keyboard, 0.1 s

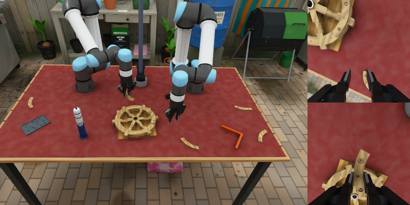R -140 869 1091, 0 100 0, 86 0 52, 22. L 149 865 872, -1 100 -1, 86 1 51, 37. Camera 1001, 2 65 76, 100 -4 0

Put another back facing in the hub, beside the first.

R> a6 f1 s20 e3 x13 L> d17 f4 s15 q3
